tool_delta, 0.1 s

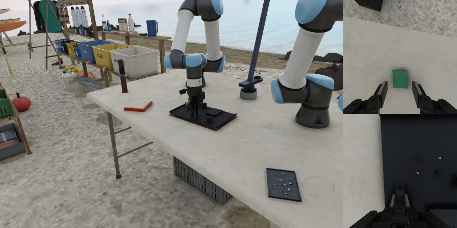R 92 543 1200, 0 100 -2, 69 1 72, 16. L 499 542 538, 0 100 0, -66 1 -75, 51. Camera 590, -2 41 91, 100 6 0

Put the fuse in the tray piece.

R500500502500500500494 L500500517500500500500
